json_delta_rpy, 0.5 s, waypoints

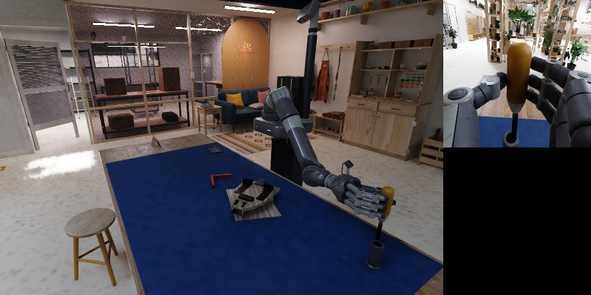R 341 857 248, 0 100 3, 100 0 2, 29, tips 0 -26 175, 30 26 177, 0 26 177, -30 26 178. Base. Camera 1134 1188 690, -47 -82 -33, -86 50 -2

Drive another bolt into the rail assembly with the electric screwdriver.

{"arm": {"position": {"x": 30.9, "y": -65.6, "z": 72.8}, "rotation": {"roll": -2.9, "pitch": -11.7, "yaw": 9.5}, "grip": 0.09, "thumb": {"thumb_x": 0.0, "thumb_y": 22.3, "thumb_z": -8.2}, "index": {"index_x": 0.0, "index_y": -13.4, "index_z": -4.0}, "middle": {"middle_x": 0.0, "middle_y": -13.2, "middle_z": -4.0}, "ring": {"ring_x": 0.0, "ring_y": -12.8, "ring_z": -3.4}}}
